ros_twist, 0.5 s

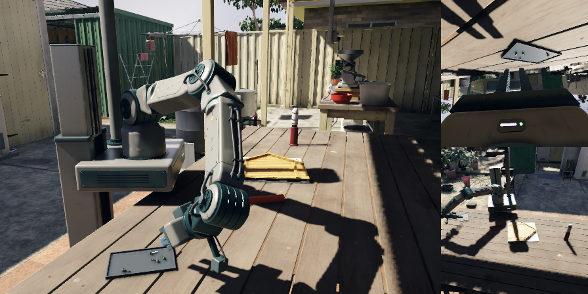R 217 -447 66, -53 59 -61, -72 -69 -4, 20. Base. Camera 339 -1122 451, -2 97 -25, 100 2 -1

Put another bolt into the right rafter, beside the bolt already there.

twist: {linear: {x: -0.003, y: -0.013, z: -0.048}, angular: {x: -0.04, y: 0.06, z: -0.04}}
gripper: {position: 0.020}
cmd_vel: {linear: {x: 0.000, y: 0.000}, angular: {z: 0.000}}
